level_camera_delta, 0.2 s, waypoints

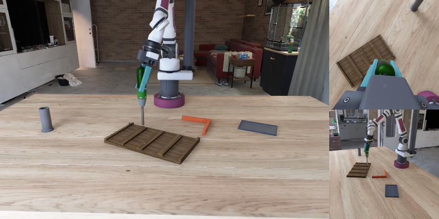R -94 223 865, -31 94 -14, -39 0 92, 35. Camera 410, 0 34 94, 100 0 0

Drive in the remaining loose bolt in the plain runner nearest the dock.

R501508501501500500491
